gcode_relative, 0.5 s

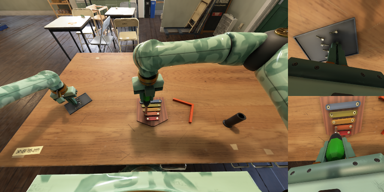R 421 -17 182, 1 1 -100, 17 -98 0, 34. L 513 447 15, 0 0 -100, -28 96 0, 3. Base. Camera 167 -1 540, 60 -1 -80, -1 -100 0

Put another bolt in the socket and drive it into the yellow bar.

T1 G91 G1 X-1.3 Y-0.2 Z-8.0 A0.0 B0.0 C0.0 S0.0
T2 G91 G1 X0.3 Y0.1 Z3.0 A0.0 B0.0 C0.0 S0.0
